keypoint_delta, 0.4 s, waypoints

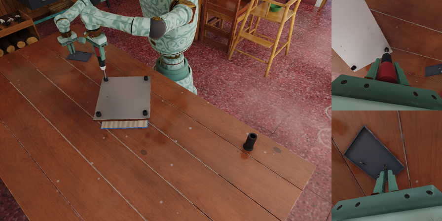R -632 938 1386, 0 100 0, -72 0 -70, 9. L -334 717 1020, -1 100 0, -76 0 65, 37. Base. Camera 972, -1 74 67, 100 1 0

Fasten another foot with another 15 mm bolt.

R502516496504499505499499497 L497458511529500477473500525 B500500500
